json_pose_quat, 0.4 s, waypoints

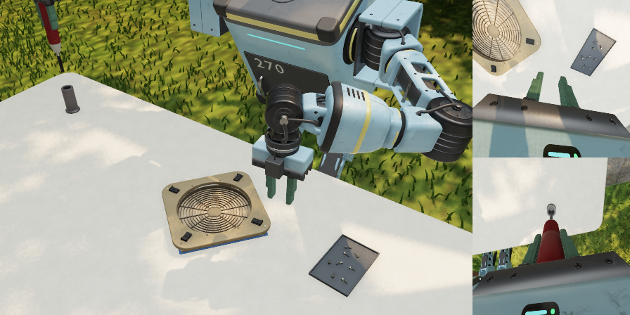R 359 -683 305, 0 0 -100, -1 -100 0, 35. L 502 225 178, 1 1 -100, -11 99 1, 31. Base. Camera 1143 592 837, -64 -48 -61, -59 81 -2
{"right": {"position": [0.359, -0.683, 0.305], "rotation": [0.001, 1.000, -0.006, 0.000], "gripper": 0.035}, "left": {"position": [0.502, 0.225, 0.178], "rotation": [0.003, -0.055, 0.998, 0.004], "gripper": 0.031}, "base": [0.000, 0.000, 0.000]}

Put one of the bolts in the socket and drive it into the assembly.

{"right": {"position": [0.359, -0.681, 0.308], "rotation": [0.003, 1.000, -0.006, 0.001], "gripper": 0.000}, "left": {"position": [0.501, 0.226, 0.178], "rotation": [0.003, -0.055, 0.998, 0.003]}, "base": [0.000, 0.038, 0.000]}
